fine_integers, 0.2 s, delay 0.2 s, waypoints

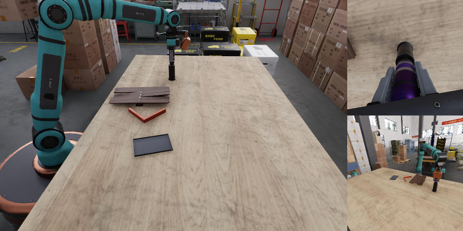R 749 302 135, 0 0 -100, 13 99 0, 33. Base. Camera 601 -898 572, 10 81 -58, 99 -14 -1
74859,30157,13507,-2079,-31331,-2,3340,0,0,0

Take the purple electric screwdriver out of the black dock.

74708,30385,22455,-2067,-31415,-106,18,70,-66,1
